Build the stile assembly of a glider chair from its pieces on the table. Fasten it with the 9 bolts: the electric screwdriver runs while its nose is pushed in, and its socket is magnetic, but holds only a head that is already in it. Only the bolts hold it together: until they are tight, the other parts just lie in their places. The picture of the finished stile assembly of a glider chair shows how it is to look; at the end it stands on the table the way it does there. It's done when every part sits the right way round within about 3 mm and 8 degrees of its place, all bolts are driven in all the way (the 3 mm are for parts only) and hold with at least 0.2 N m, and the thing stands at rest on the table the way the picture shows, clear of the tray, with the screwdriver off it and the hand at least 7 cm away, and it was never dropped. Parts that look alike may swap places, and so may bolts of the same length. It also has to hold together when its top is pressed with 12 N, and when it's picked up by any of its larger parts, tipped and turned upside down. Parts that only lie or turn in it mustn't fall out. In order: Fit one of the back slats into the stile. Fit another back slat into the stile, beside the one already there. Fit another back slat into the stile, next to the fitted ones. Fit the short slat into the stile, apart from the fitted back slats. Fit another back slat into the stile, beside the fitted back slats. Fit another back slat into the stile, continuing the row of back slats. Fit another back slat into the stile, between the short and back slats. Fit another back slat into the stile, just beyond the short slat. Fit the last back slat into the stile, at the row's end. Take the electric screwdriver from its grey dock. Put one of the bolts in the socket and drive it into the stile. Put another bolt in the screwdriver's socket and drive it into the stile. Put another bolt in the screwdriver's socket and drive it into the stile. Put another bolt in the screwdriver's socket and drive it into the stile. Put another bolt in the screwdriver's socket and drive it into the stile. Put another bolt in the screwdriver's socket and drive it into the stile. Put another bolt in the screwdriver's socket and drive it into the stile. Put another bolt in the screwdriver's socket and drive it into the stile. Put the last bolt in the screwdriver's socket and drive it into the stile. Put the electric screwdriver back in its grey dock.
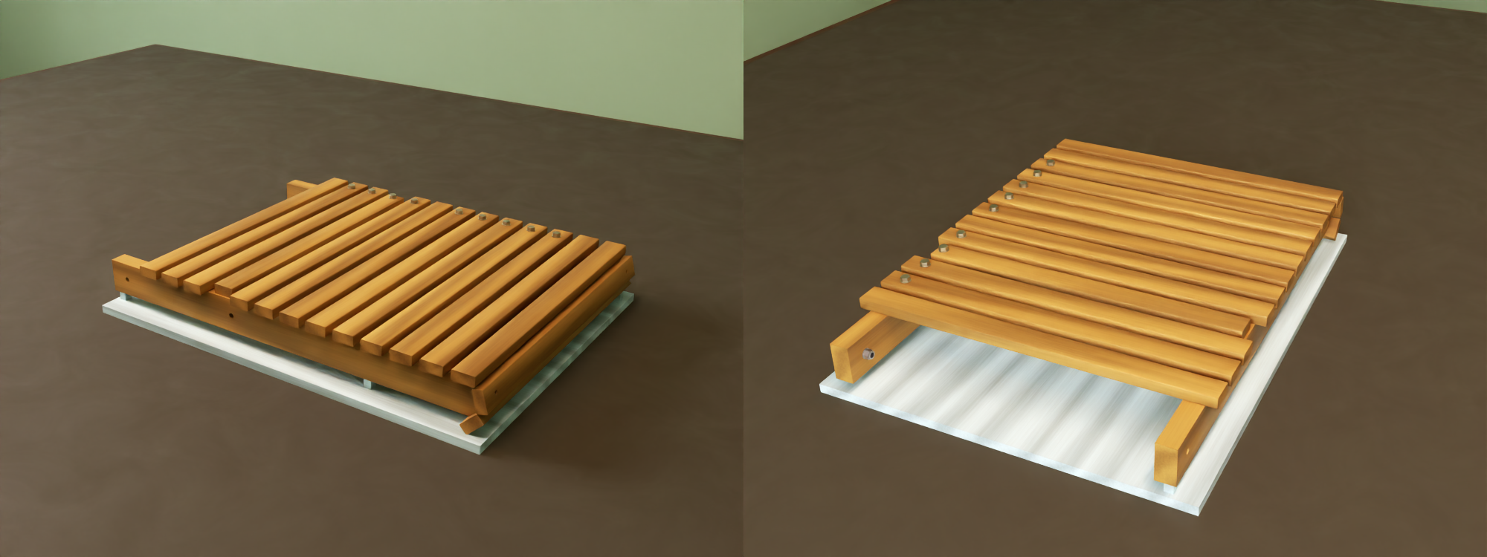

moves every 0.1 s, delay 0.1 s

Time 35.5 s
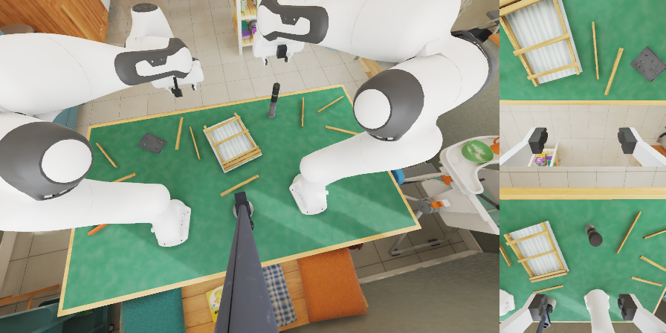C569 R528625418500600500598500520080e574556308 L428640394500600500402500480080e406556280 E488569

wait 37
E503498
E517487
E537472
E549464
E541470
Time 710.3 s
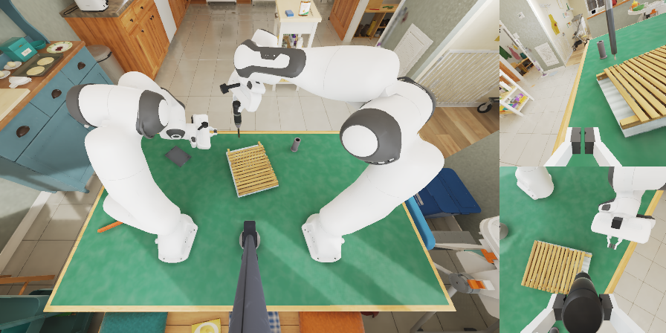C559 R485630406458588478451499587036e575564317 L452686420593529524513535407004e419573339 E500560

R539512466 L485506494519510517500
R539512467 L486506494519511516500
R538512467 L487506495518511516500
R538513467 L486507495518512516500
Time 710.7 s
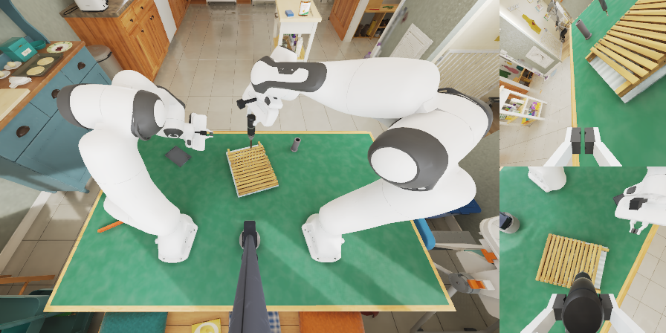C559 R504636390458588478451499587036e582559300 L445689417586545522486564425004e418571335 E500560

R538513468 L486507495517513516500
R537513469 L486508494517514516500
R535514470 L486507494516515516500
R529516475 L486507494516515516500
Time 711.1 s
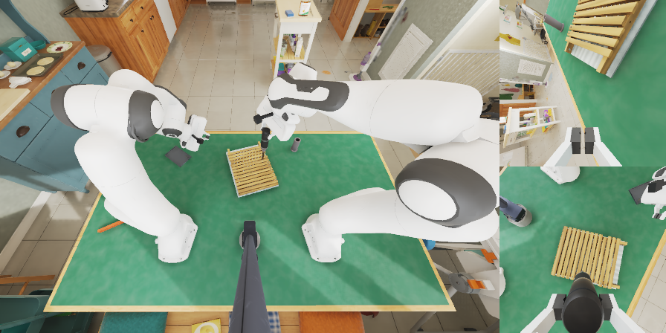C559 R520643376459588478451499587036e589558284 L439692415578559520457575450004e418569332 E500560

R523516481 L486508494515516515500
R514515488 L486509494514517515500
R507513494 L485508494514517515500
R502510498 L486508494513518515500
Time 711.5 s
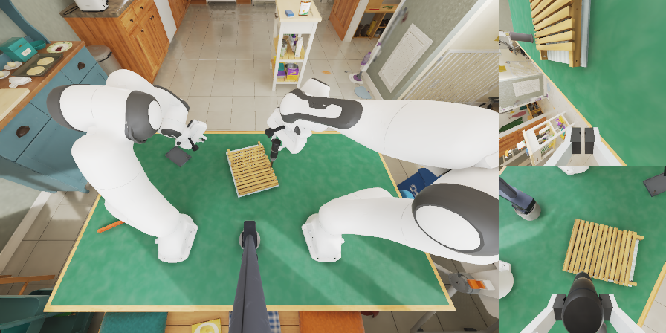C559 R530650367459588478451499587036e592560275 L433695412568571518431570481004e418568331 E500560

R500506500 L486509494512519515500
R500502500 L486509494512520514500
L485509494511520514500
L486509494510520514500
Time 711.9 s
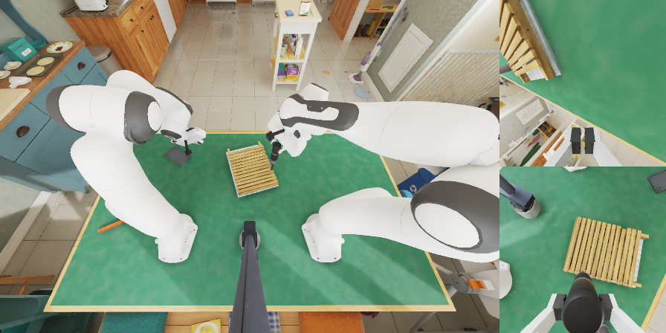C559 R530653366459588477450500587036e592559276 L428698410557580515418556511004e419568330 E500560

L486510494509521514500e507501501
L486510494508522513500
L486510494507522513500
L485511494507522513500
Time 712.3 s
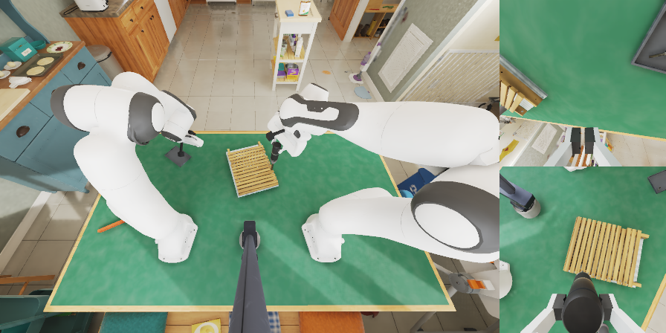C559 R530653366459588477450500587036e592559276 L421703407543590511419533549004e421568330 E500560

L486511494506523513500
L486511493505523513500
L486511493504524512500
L485512494503524512500
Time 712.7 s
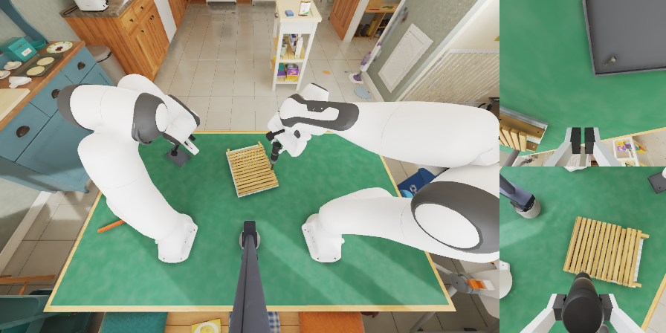C559 R530653366459588477450500587036e592559276 L415707405531595508434515574004e422570332 E500560

L485512494502524512500
L486511494501524512500
L486511494500524511500
L487510495500522510500e509507507
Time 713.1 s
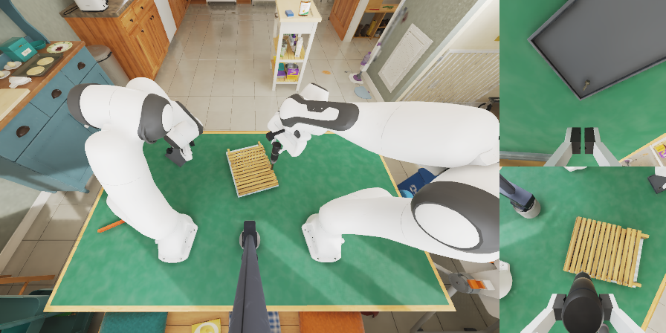C559 R530653366459588477450500587036e592560276 L408712402514599503468501595004e424572335 E500560

L488509495500518508500
L492506497499513506500
L494504498499509504500
L498502499
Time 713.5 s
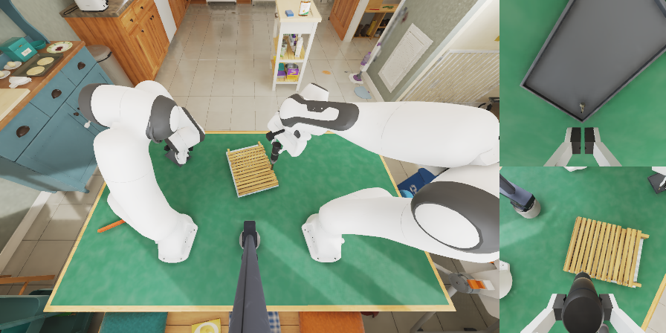C559 R530653366459588477450500587036e592560276 L403716400502600500496500600004e427574338 E500560

L499500499500501501500
hold
L500500500
hold
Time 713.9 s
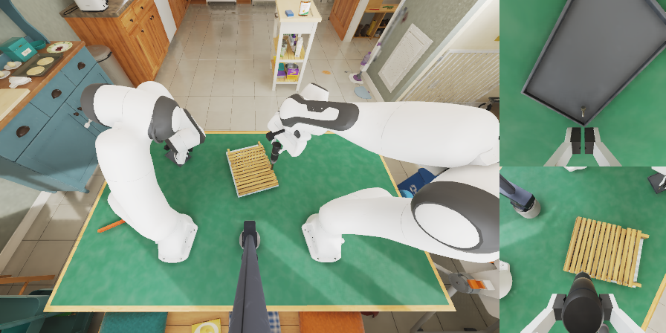C559 R530653366459588477450500587036e592559276 L402716400500600500500500600004e427574338 E500560

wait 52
L500501500
R501500500 L500505500
R501502501 L500509500
R501503501 L500511500
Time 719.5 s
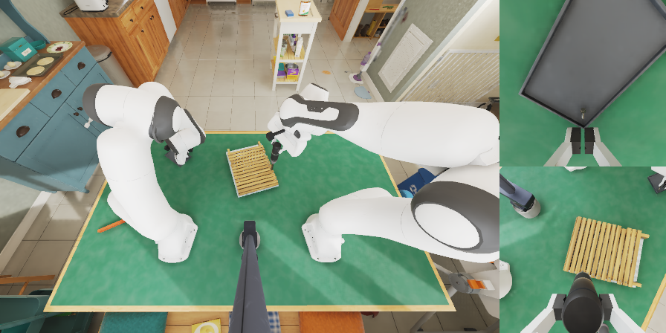C559 R530654366459588477450500587036e592559276 L402718400500600500500500600004e427575339 E500560

R501503501 L500510500
R502503501 L500507500
R501503501 L499503500
R501502501 L498501500
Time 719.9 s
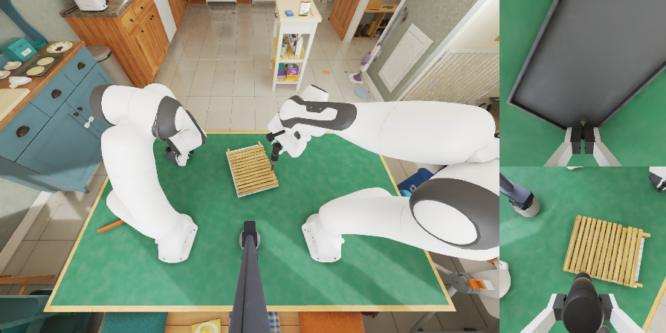C559 R531655367459588477450500587036e592559277 L402721400500600500500500600004e428578342 E500560

R500502500 L496500500
R500502500 L495500500
R500502499 L494500500
R500501500 L494500500
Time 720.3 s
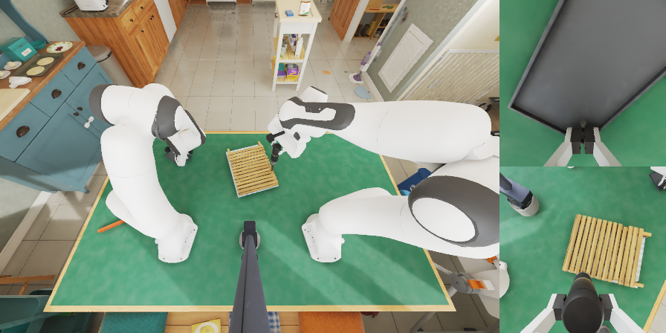C559 R531657367459588477450500587036e592559278 L401721400500600500500500600004e427578342 E500560

R500500500 L494500500
L495500500
L495500500
L494500500
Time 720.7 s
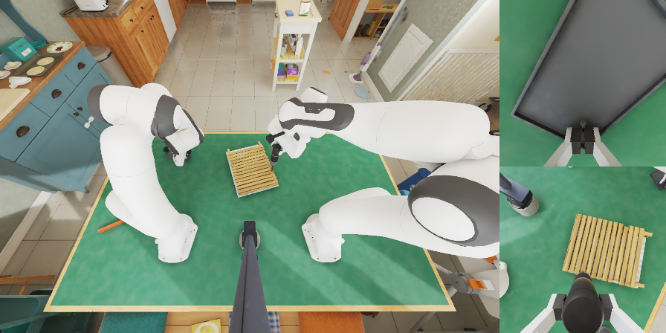C559 R531657367459588477450500587036e592559278 L398721400500600500500500600004e426578343 E500560

L494500500500500500506
hold
hold
hold
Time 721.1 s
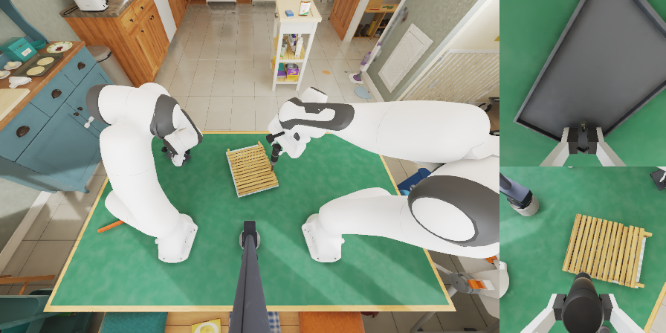C559 R531657367459588477450500587036e592559278 L397721400500600500500500600010e425578343 E500560

L502500500
L503500500
hold
L501501500
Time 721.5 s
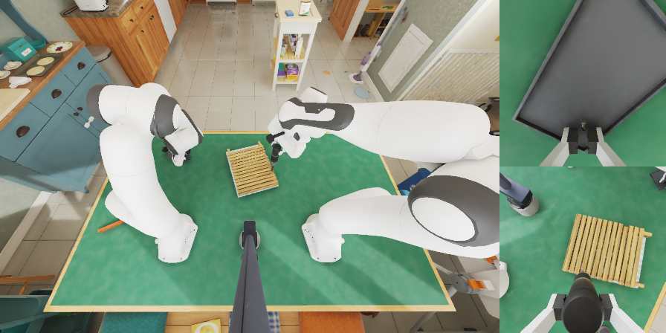C559 R531657367459588477450500587036e592559278 L397721400500600500500500600010e425578343 E500560

L501502500
L501503500
hold
L500501500
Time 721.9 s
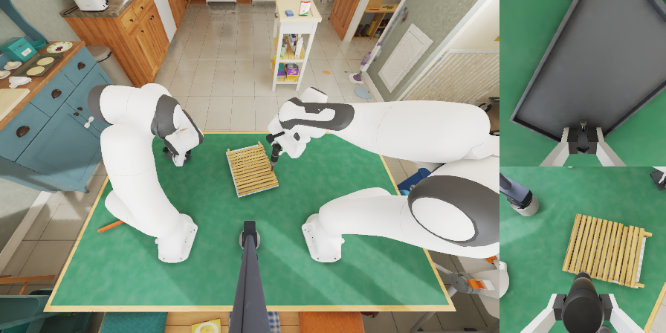C559 R531657367459588477450500587036e592559278 L398722400500600500500500600010e425578344 E500560

L500501500
hold
L500502500
hold
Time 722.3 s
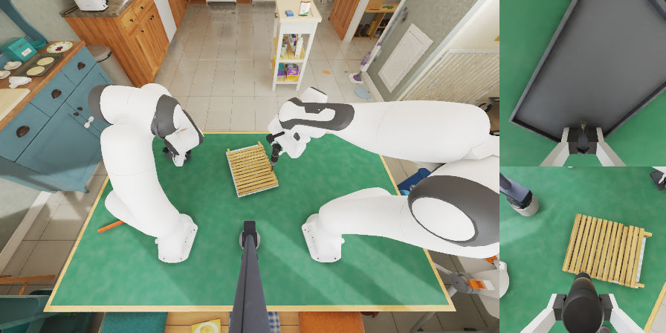C559 R531657367459588477450500587036e592559278 L398722400500600500500500600010e425578344 E500560

hold
hold
hold
hold
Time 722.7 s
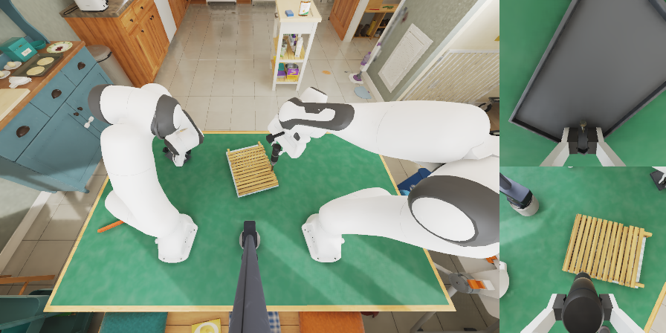C559 R531657367459588477450500587036e592559278 L398722400500600500500500600010e425578344 E500560

hold
hold
R500500500
L500501500
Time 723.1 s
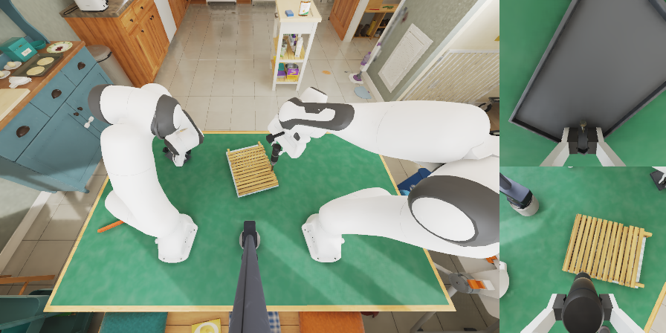C559 R531657367459588477450500587036e592559278 L398722400500600500500500600010e425578344 E500560

L500500500
L500499500
R501500500
hold
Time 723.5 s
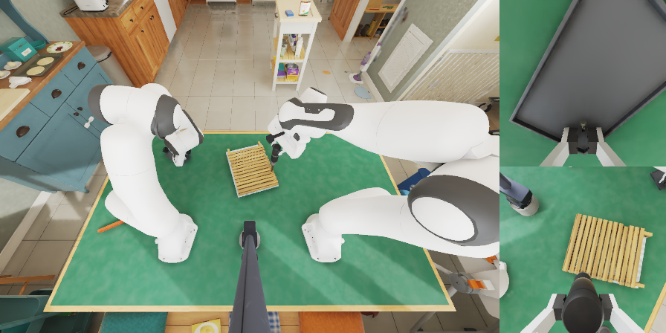C559 R531658367459589477450500587036e592559279 L398722400500600500500500600010e425578344 E500560

hold
hold
hold
L500500500500500500490
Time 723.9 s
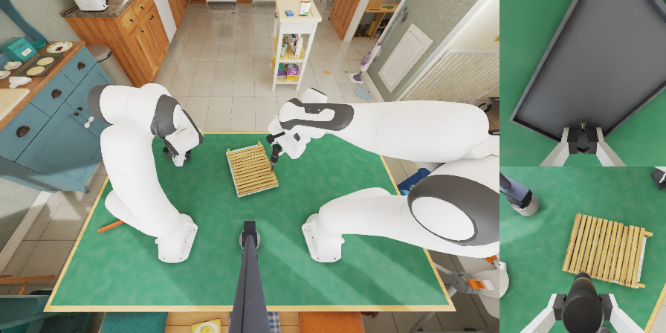C559 R531658367459588477450500587036e592559279 L398722400500600500500500600010e425578344 E500560

R500499501
R499499501
R499500501
R499500501
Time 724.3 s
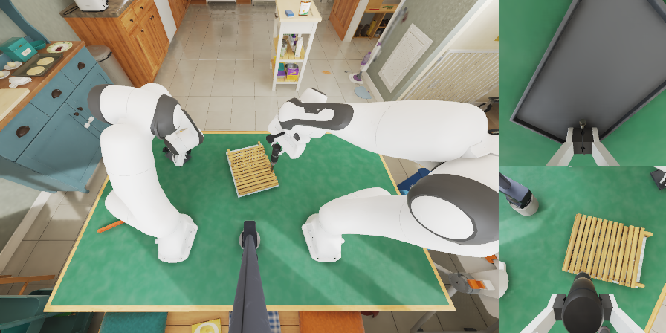C559 R531658367459588477450500587036e591559279 L398722400500600500500500600001e425578344 E500560

R499500501
hold
R500500500
R501500500
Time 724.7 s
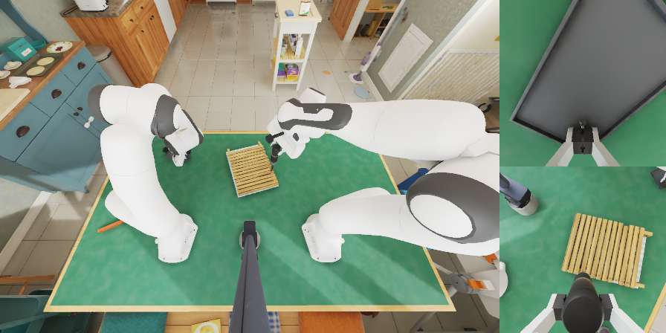C559 R531658367460589477450500587036e591559280 L398722400500600500500500600002e425578344 E500560

L500498500
L500495500
L500492500e504496494
R499500499 L500491500
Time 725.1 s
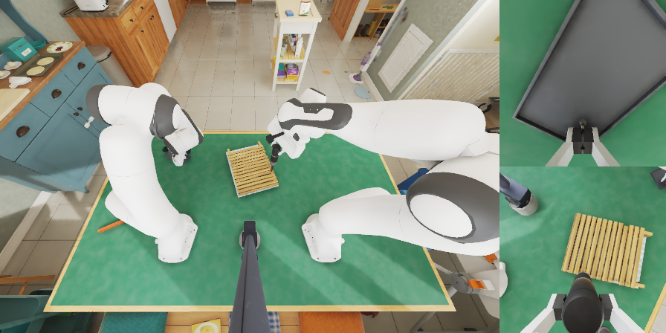C559 R531659367459588477450500587036e591559280 L398721400500600500500500600002e425578343 E500560

L500493500
hold
R501500500
R502500500
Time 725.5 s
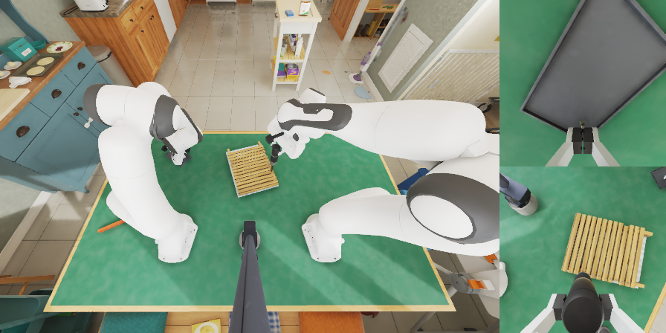C559 R531659367460589477450500587036e591559279 L398718400500600500500500600002e426576341 E500560

hold
hold
R500500499
R499500499
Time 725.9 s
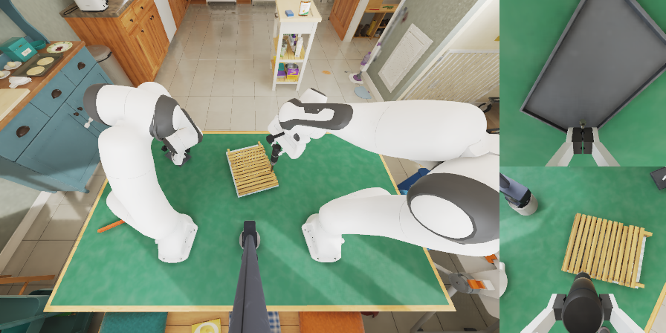C559 R531659367459588477450499587036e591559279 L398718400500600500500500600002e426576341 E500560

R499500499
hold
hold
R501500499
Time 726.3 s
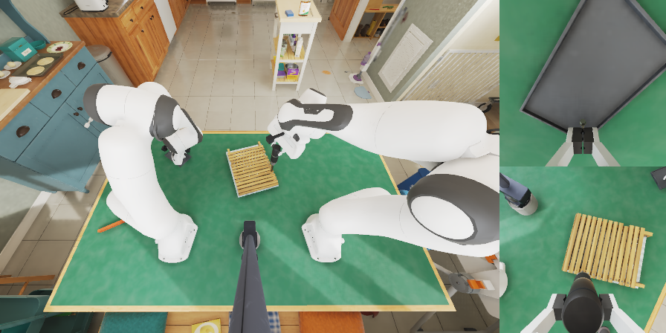C559 R531659367459589478450499587036e591559279 L398718400500600500500500600002e426576341 E500560

hold
R502500500
R501499500
R499499500
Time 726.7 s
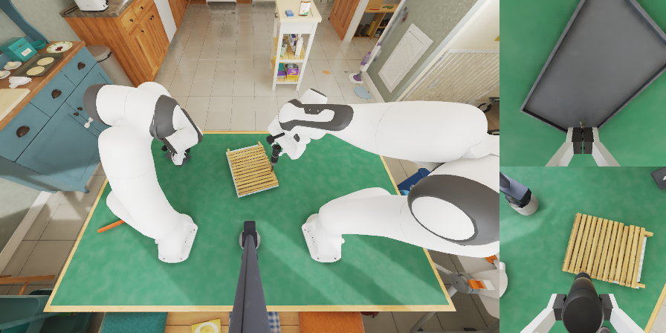C559 R531659366459588478450499587036e592559279 L398718400500600500500500600002e426576341 E500560

R498500499
hold
R500499500
R500499501
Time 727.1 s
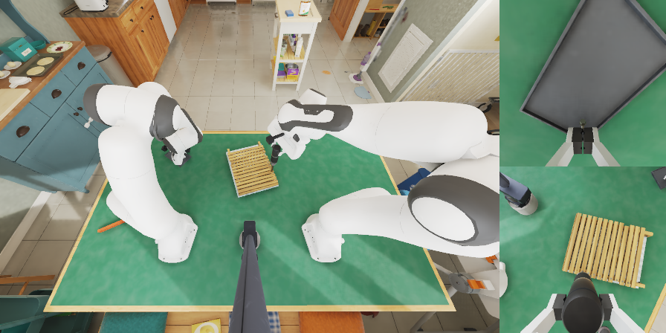C559 R531659366460589478450499587036e591559279 L398718400500600500500500600002e426576341 E500560

hold
R500499501
R500500501
hold
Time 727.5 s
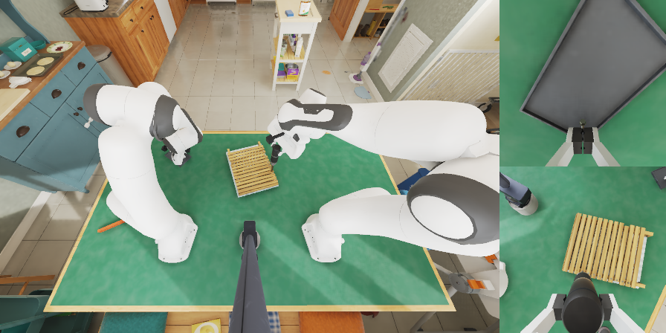C559 R531659367460589477450500587036e591559279 L398718400500600500500500600002e426576341 E500560

hold
hold
hold
hold
